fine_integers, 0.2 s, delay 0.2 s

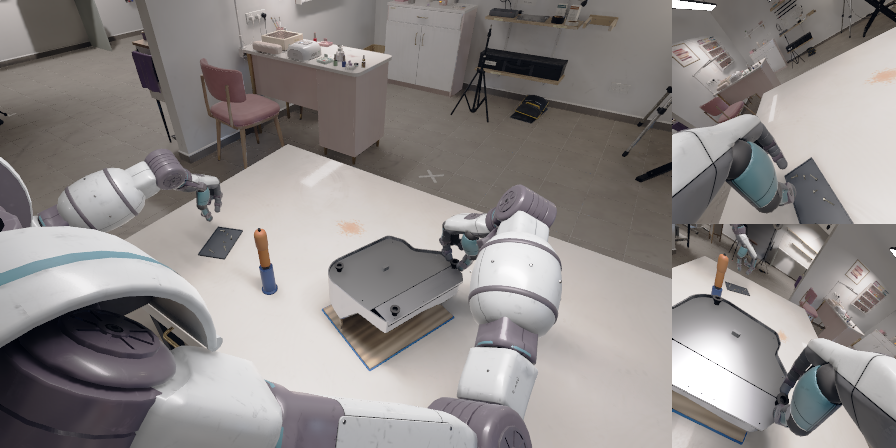R 755 -269 198, 2 0 -100, 41 91 1, 7, tips 22 39 153, 24 78 154, 9 55 81. L 591 469 135, 0 0 -100, -94 -34 0, 13, tips 21 -35 153, 23 -82 155, 8 -54 92. Base. Camera 16 -441 884, 63 46 -63, 58 -81 -1
75523,-26907,19784,6588,30498,62,739,2180,3851,15258,2397,7768,15419,900,5492,8106,59093,46860,13479,-25698,18030,-33,1275,2116,-3472,15339,2336,-8160,15480,809,-5414,9230,0,0,0

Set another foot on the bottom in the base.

75437,-26562,19085,6590,30500,63,0,2258,4312,15129,2376,7390,15309,899,5479,8136,59092,46860,13473,-25697,18029,-32,1283,2121,-3413,15341,2308,-8223,15466,800,-5423,9251,0,-7,1
